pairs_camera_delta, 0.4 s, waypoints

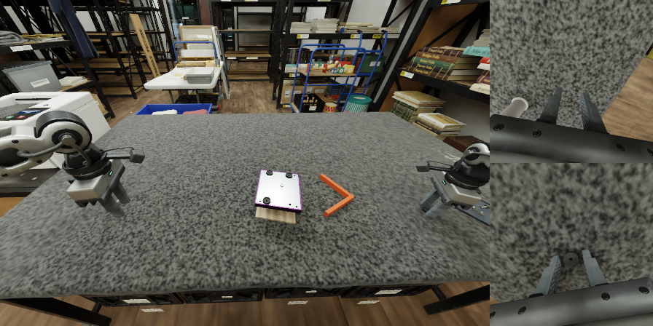R 588 144 531, 0 77 63, 41 -58 71, 36. L -311 108 419, 0 77 63, 19 62 -76, 31. Base. Camera 463, 0 -77 -64

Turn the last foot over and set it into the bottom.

R: position x=+0 y=+0 z=+0 rotation rx=+0.0 ry=+0.4 rz=+0.3 grip=-36 | L: position x=+0 y=+0 z=+0 rotation rx=+0.0 ry=+0.2 rz=-0.2 | base forward=+0 left=+0 turn_left=+0.0
